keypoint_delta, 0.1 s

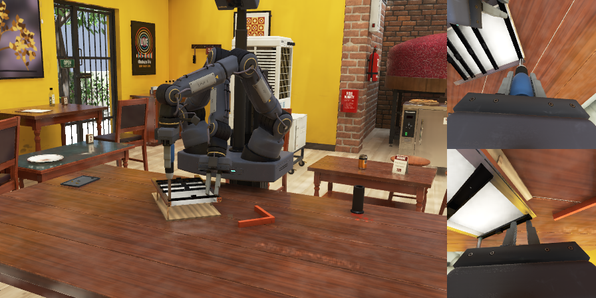R -33 447 1437, -10 87 -49, 98 0 -20, 20. L -174 335 1391, -1 100 0, -10 0 -99, 34. Base. Camera 535, 0 20 98, 100 -2 0

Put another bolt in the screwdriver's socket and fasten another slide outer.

R499498500501500500501500500 L500502499502500511500500491 B500500500
